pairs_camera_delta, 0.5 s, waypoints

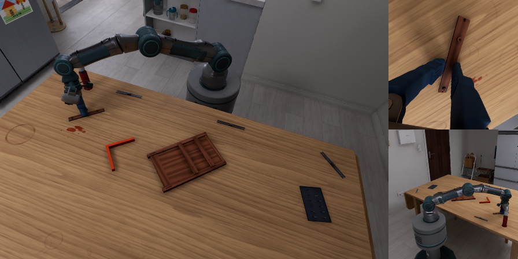R -552 -82 1102, 4 79 61, 46 53 -71, 19. Base. Camera 887, 9 -61 -79

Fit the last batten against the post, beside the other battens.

position x=+0 y=+4 z=+4 rotation rx=+0.0 ry=+0.1 rz=+0.0
